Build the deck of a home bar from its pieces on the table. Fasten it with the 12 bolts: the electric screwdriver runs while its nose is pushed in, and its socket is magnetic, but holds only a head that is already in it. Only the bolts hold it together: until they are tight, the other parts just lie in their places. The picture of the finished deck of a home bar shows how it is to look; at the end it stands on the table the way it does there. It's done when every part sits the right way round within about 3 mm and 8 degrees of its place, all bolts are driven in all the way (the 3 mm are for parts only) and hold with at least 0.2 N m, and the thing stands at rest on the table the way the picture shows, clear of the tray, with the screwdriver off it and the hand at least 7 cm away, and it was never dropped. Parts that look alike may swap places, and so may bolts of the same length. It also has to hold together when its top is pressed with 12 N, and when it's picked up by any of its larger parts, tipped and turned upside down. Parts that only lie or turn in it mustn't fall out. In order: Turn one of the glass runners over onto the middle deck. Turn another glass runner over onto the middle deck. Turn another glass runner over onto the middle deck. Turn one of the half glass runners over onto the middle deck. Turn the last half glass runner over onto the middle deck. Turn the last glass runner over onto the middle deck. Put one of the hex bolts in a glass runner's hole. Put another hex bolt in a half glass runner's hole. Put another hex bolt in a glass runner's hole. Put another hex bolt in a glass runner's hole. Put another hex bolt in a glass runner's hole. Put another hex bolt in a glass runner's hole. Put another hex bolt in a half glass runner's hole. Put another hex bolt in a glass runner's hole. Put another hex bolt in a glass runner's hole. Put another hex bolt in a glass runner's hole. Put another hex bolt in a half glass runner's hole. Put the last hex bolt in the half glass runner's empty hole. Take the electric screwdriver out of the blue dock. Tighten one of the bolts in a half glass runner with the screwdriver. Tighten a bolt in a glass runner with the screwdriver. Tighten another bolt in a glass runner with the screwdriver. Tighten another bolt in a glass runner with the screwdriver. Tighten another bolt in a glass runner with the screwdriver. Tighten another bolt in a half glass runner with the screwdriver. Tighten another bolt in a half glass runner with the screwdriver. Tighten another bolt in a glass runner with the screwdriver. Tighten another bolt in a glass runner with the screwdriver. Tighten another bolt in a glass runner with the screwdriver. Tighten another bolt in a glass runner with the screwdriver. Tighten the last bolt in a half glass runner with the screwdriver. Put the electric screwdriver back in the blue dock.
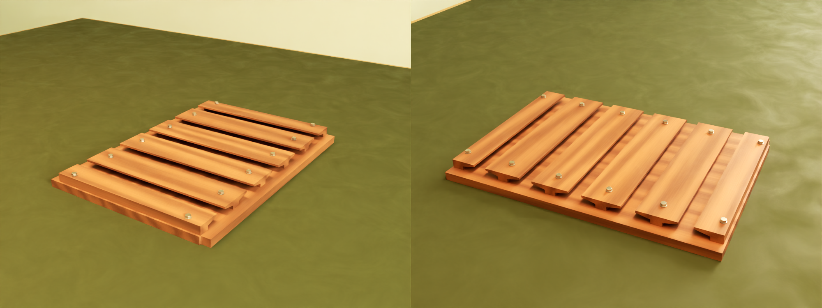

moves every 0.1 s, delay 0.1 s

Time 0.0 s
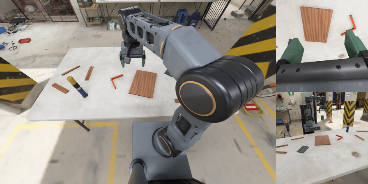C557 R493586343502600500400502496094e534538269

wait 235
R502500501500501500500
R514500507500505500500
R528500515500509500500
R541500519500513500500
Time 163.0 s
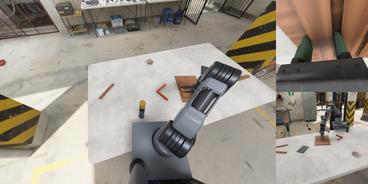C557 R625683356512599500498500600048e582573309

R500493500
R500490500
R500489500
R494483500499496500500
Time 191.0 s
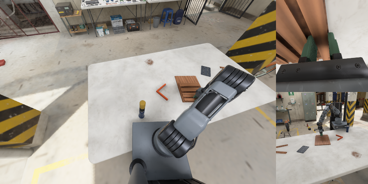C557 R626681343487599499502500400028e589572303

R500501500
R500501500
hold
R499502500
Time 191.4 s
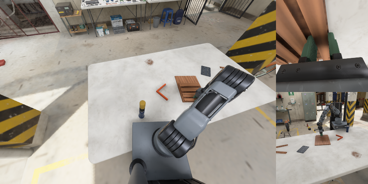C557 R626682343487599499502500400028e589572303

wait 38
R500501500500500500515
R500501500500500500506
hold
hold
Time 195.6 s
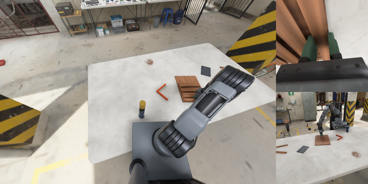C557 R626682343487599499502499400028e589572303

hold
R500497501
R499494500
R499490500
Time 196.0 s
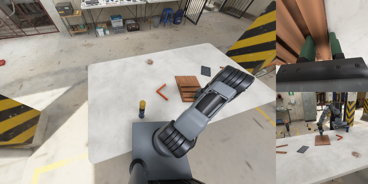C557 R626682343487599499502500400034e589572303

R500488501
R500486501
R500484500
R500480500
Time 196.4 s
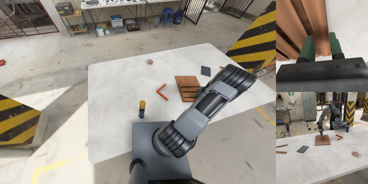C557 R626677343487599499502500400034e587569302

R501475500
R500468500
R500467499
R499477500
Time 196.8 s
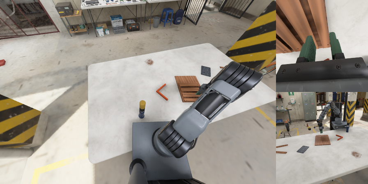C557 R626667343488599499502500400034e584564299

R500492500
hold
hold
hold
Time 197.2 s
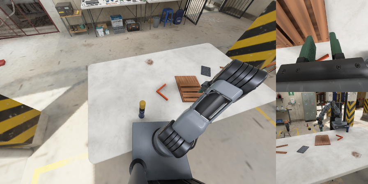C557 R626661343488599499502499400034e582561297

hold
B498500498
R502500498 B491500492
R507500494500502500500 B479500481
R513499488500504500500 B467501470
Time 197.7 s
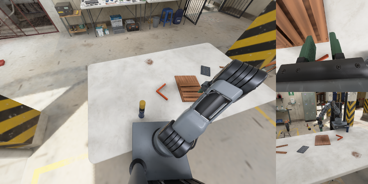C557 R626661343488599499502499400034e583561296

R516499484501505500500 B457502460
R516500485501504500500 B448502453
R514500486500504500500 B440503448
R512499488500503500500 B435503443
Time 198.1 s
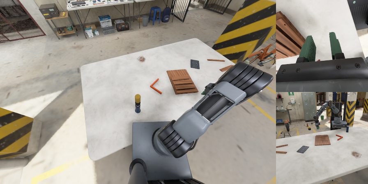C557 R631661338488599500496500400034e586562290

R510500491500503500500 B431504438
R507499492500502500500 B431504439
R504499496 B433504440
R499500501 B437503445
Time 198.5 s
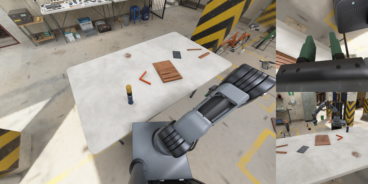C557 R636661334487599501492500400034e587563293

R496501504 B442503449
R493500507500498500500 B449502455
R491500509500497500500 B458502462
R488500510500497500500 B470501474
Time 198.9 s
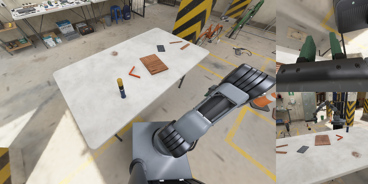C557 R635661335487599501492500400034e587563293

R485501514500496500500 B481501484
R483500516500495500500 B492500493
R486500513 B501500489
R495500505 B506500476
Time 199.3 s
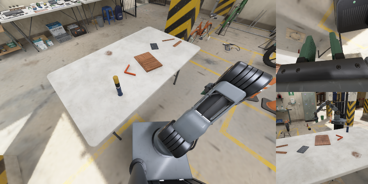C557 R630661340487599500498500400034e584562296

R509500491500502500500 B509500458
R519500482500505500500 B512500443
R521500479500507500500 B515499432
R518500481500506500500 B517499426
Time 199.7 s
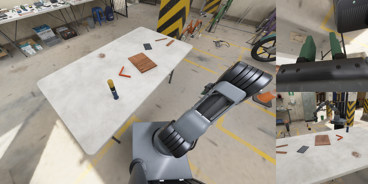C557 R632661338487599500496500400034e585562295

R513500485500504500500 B517499424
R508500491500503500500 B517499426
R503500498 B516499431
R497500504500499500500 B514500440
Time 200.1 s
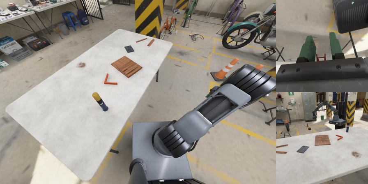C557 R637661331487599501489500401034e588562291

R491500510500497500500 B510500453
R486500515500495500500 B507500468
R481500519500494500500 B504500484
R479500521500493499500 B506500493
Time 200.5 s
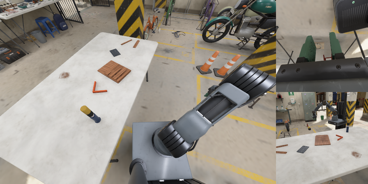C557 R634661335487599501493500400034e586562293

R482499517500495499500 B514500492
R492500508 B526500483
R503501499500501501500 B538499472
R510501491500503501500 B548498463
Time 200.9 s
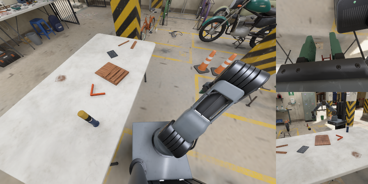C557 R628661341488599500499500400034e583561296

R513500488500504500500 B556498457
R510500490500503500500 B562497455
R507500493500502500500 B566497452
R505501494499502500500 B569497450
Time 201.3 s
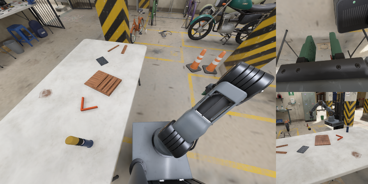C557 R632661337487599501495500400034e585562294

R503501497 B568497452
R501500499500500500500 B565497453
R500499501 B560497457
R497500504500499500500 B552498463
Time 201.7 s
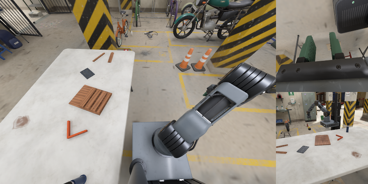C557 R633661336487599500493499400034e587562296

R494500506500498500500 B543498471
R491500508500497500500 B533499478
R490500510500497500500 B521499486
R489499511500496500500 B510499495
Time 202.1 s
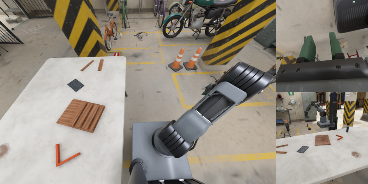C557 R632661337487599500495499400034e585562296

R488499511501496500500 B507499503
R488499511501496500500 B514500510
R488500512500496500500 B525500516
R488501512499497500500 B536500522
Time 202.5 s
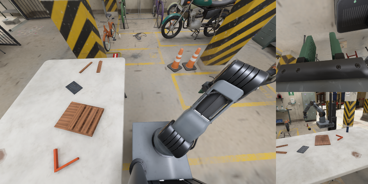C557 R626661343487599500501500400034e583561298

R490501509500497500500 B545501527
R491500508500497500500 B552501532
R491500508 B560502536
R493500507500498500500 B565502537
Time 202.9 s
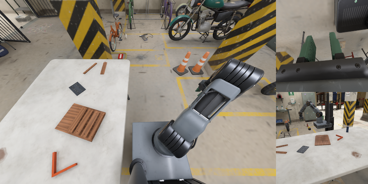C557 R622661347487599499506500400034e581561299

R495500505 B568502540
R497500502500499500500 B570502539
R498500502 B571503541
R498500503500499500500 B569503541
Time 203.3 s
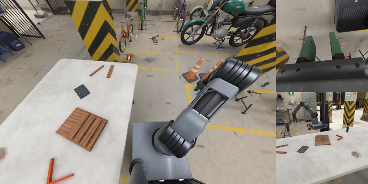C557 R620661349487599499508500400034e580561300

B566502538
R501499497500501500500 B561502533
R504500496 B554502530
R505500495500501500500 B545501526
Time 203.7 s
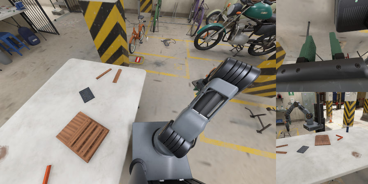C557 R620661349487599499508500400034e579561300

R506499493500502500500 B536501519
R508500492500503500500 B526501514
R508500492500503500500 B515500509
R509499491500503500500 B506500503
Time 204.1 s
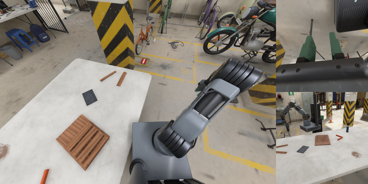C557 R622661346487599498505499400034e581561298

R508499492 B503500505
R502500497 B504500513
R494501505500498500500 B507500523
R488500510500497500500 B510501532
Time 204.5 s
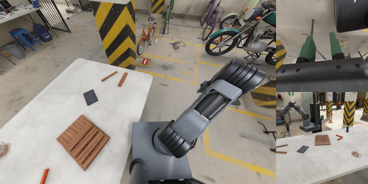C557 R625661344487599499503499400034e582561298

R486500512500496500500 B514501540
R486500512500496500500 B516501547
R487500511500496500500 B519501554
R488499509500497500500 B521501560
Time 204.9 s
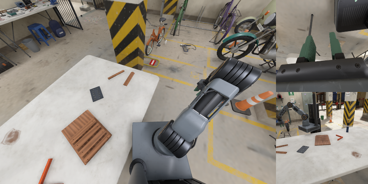C557 R620661348487599498508499400034e580561300

R488500509500497500500 B523502567
R489500509500497500500 B524502572
R490500507500497500500 B526502576
R492500506500498500500 B528502577
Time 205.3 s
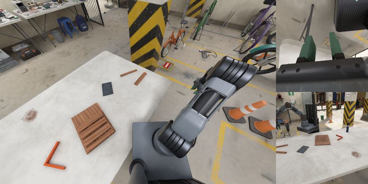C557 R615661352487599498512499401034e577561302

R494500505500498500500 B529502581
R494500504 B529503584
R494500503501498500500 B530503586
R495500503 B530503585
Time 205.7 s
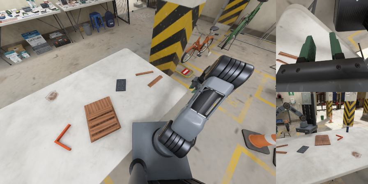C557 R612661354487599497515499401034e576561303

R499499501 B530503584
B529503583
R501500498500501500500 B528503580
R503500497 B527503578
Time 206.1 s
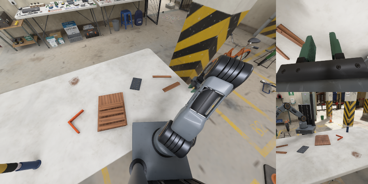C557 R611661355487599498517500401034e576561303

R504500497500501500500 B526502574
R506499495500501500500 B525502569
R506500496500502500500 B523502566
R506500495500502500500 B520502560
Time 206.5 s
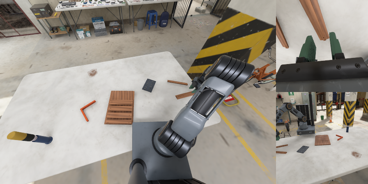C557 R613661353487599498515500401034e576561302

R508500493500503500500 B518502552
R511500492500503500500 B516502545
R512500491500503500500 B513501538
R512500491500503500500 B510501530
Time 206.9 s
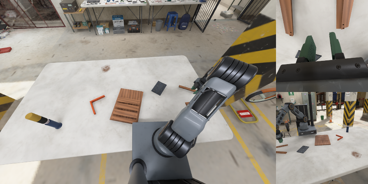C557 R616661351487599498511500401034e578561301

R513499490500504500500 B507501523
R512500491500504500500 B504501515
R513500489500504500500
R513500489500503500500
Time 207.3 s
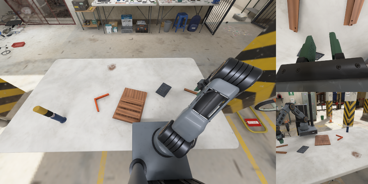C557 R621661347487599499506500400034e580561299

R510500492500502499500
R505500495
R502500498500501500500
R501500499
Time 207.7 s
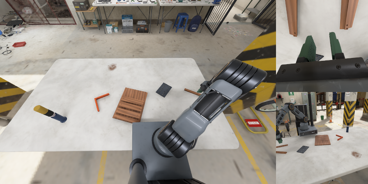C557 R625661344488599499503500400034e582561297

hold
R500500499
hold
R501500500
R500500500 B500500500
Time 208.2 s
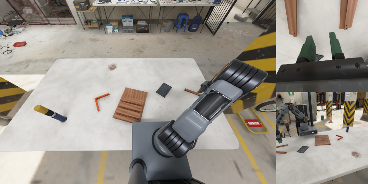C557 R625661343487599500502500400034e582561297

hold
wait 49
R501497501500501499500
R502490503499502496500
R504486505498504491500
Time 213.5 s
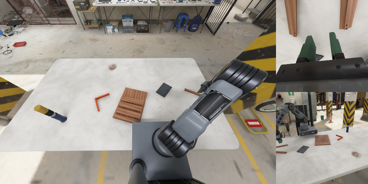C557 R625661343488599500502500400034e582561297

R506491508497507487500
R507498509496508485491
R508503510496508484500
R508506510496509483500
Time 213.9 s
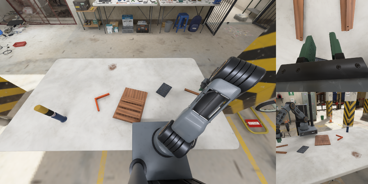C557 R628658346504600496493496400034e578559298

R507508511496509483500
R506509511496509483500
R506510510496508483500
R507511509496508483500
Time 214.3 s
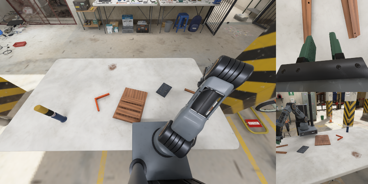C557 R631660351527595488479494402034e576562303

R507513510496509484500
R506515510496509484500
R506517510496509483500
R506518510497508483500
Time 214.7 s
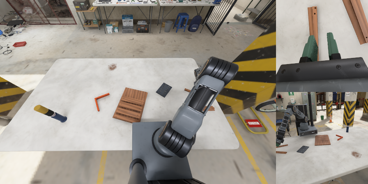C557 R634666355547586478466495406025e575569311

R506521510497507485500
R505522508498506488500
R502520505499504493500
R500514502499502497500
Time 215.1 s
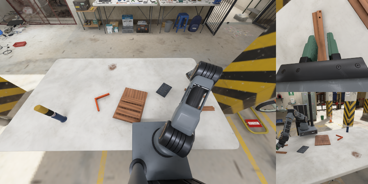C557 R636674359561573469456499410025e575580320

R500507500
hold
hold
hold
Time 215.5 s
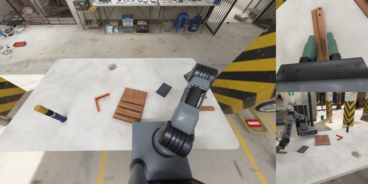C557 R637678359563571468454500411025e576584322

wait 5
R500503500
R499506500
R499507500
R500506500
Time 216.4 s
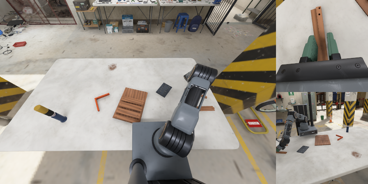C557 R636679359563571468454500411025e576585322

R501504500
R501503500
R500502500
hold
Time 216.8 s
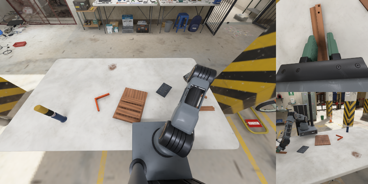C557 R637681359563571468454500411025e576587322

hold
R500500500500499500484
hold
R500500500
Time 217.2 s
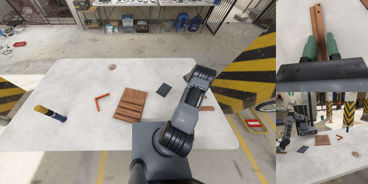C557 R636681359563571468455500411025e576587322

hold
hold
hold
hold
R500500500500500500495
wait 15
R500495498501501501500
R499482495503502502500
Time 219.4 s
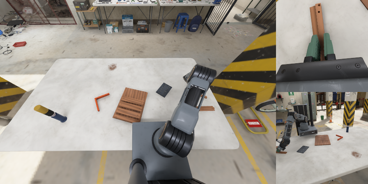C557 R636681359563571468455500411012e576587322

R498472490506503505500
R497470482510505508500
R497473476513506511500
R496477473514507513500
